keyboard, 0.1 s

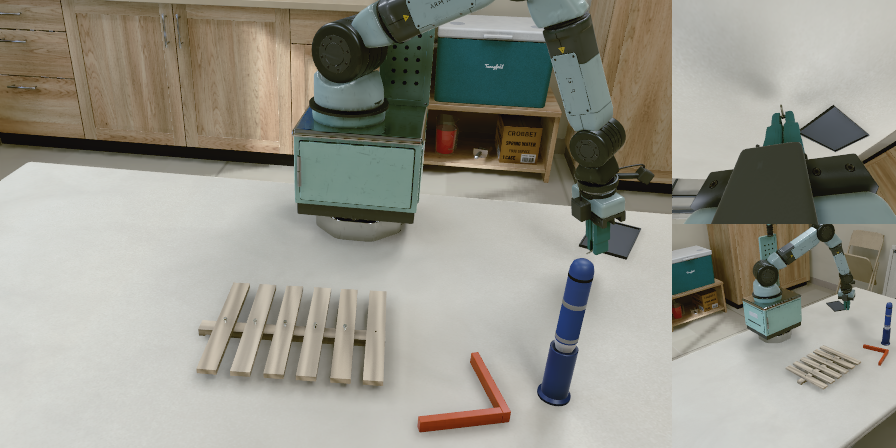R 513 624 1085, 23 97 7, -29 0 96, 6. Camera 682, 1 47 88, 100 -1 0

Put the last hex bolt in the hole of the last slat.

> a14 r3 s18 i1 l2 x6
